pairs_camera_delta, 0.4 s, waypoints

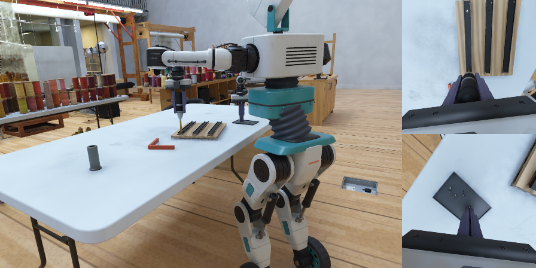R 265 -93 1777, 5 96 27, -100 4 2, 2. L -113 -124 1455, 4 96 26, 99 -1 -14, 37. Base. Camera 409, -5 -96 -26

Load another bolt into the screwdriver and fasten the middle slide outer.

R: position x=+1 y=+2 z=+1 rotation rx=-0.1 ry=+0.1 rz=-0.2 grip=-2 | L: position x=-1 y=+6 z=+1 rotation rx=+0.0 ry=+0.0 rz=-0.3 grip=-27 | base forward=+0 left=+0 turn_left=+0.0
